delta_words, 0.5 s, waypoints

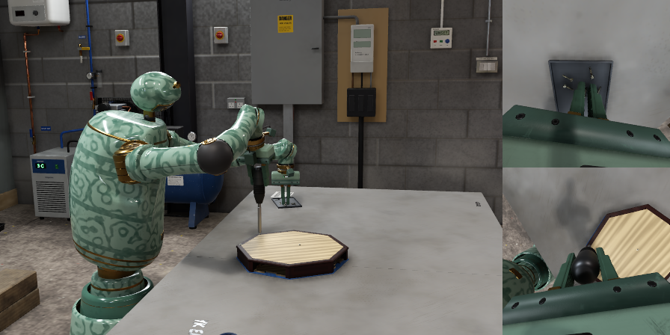R 18 401 1832, 12 96 24, 88 1 -47, 36. L 126 598 2338, -1 100 -2, -100 -1 6, 7. Base. Camera 1373, 0 19 98, 100 2 0

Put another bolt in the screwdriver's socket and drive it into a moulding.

R right 1 down 5 away 2 tipaway 0 close 10 L down 2 away 1 tipaway 0 open 1 B500500500
